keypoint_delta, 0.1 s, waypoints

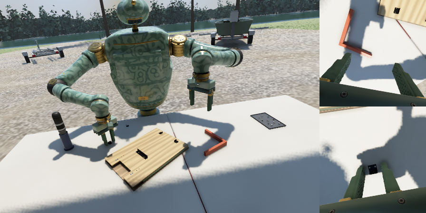R -302 520 715, 0 100 0, -66 0 -75, 32. L 153 351 703, 0 100 0, -68 0 74, 81. Base. Camera 534, -4 44 90, 100 9 0

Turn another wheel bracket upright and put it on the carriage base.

R499499501481500474523500522 L499500499500500500501500502 B500500499
